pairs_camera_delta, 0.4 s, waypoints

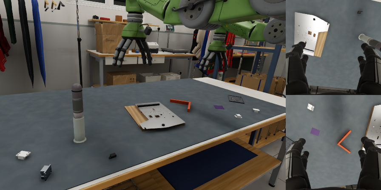R 389 -147 986, -6 95 31, -92 7 -39, 126, tips 18 -74 147, 18 74 147, -18 74 147, -18 -74 147. L -39 -132 721, -6 95 31, -78 15 -60, 126, tips 18 74 147, 18 -74 147, -18 -74 147, -18 74 147. Base. Camera 404, 6 -95 -31

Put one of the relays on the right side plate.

R: position x=-7 y=+108 z=+36 thumb thumb_x=+0 thumb_y=+0 thumb_z=+0 index index_x=+0 index_y=+0 index_z=+0 middle middle_x=+0 middle_y=+0 middle_z=+0 ring ring_x=+0 ring_y=+0 ring_z=+0 | L: position x=-6 y=+108 z=+36 rotation rx=+0.1 ry=+0.0 rz=+0.0 thumb thumb_x=+0 thumb_y=+0 thumb_z=+0 index index_x=+0 index_y=+0 index_z=+0 middle middle_x=+0 middle_y=+0 middle_z=+0 ring ring_x=+0 ring_y=+0 ring_z=+0
